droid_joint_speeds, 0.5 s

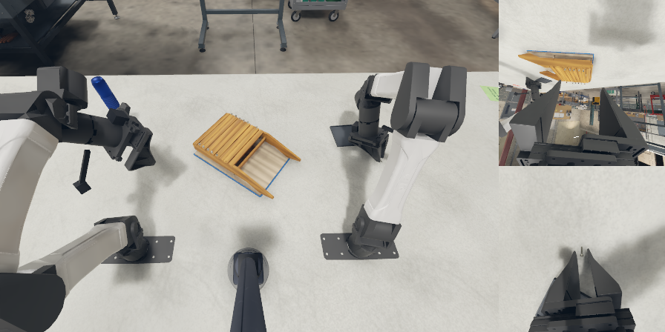R joints -11 30 99 64 109 -52, 343 -447 774, -27 -28 -92, -68 73 -3, 20. L joints -5 -37 121 68 59 -47, 247 256 940, 45 -48 -75, 75 66 3, 70. Camera -90 -1 1392, 55 -1 -84, -2 -100 0

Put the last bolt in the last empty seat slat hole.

[0.00, 0.00, 0.00, 0.01, 0.00, 0.00, 1.00, 0.00, 0.00, 0.00, 0.00, 0.00, 0.00, 0.07]
